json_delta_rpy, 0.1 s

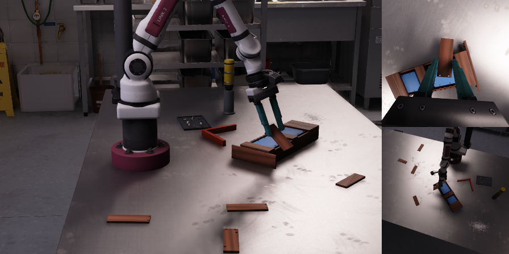R 388 -26 96, 32 -11 -94, -89 -39 -25, 32. Camera 49 -1636 621, 6 95 -30, 100 -6 -1

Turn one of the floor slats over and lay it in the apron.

{"arm": {"position": {"x": -0.8, "y": 3.8, "z": -0.1}, "rotation": {"roll": -2.0, "pitch": -0.6, "yaw": 1.5}, "grip": 0.37}}
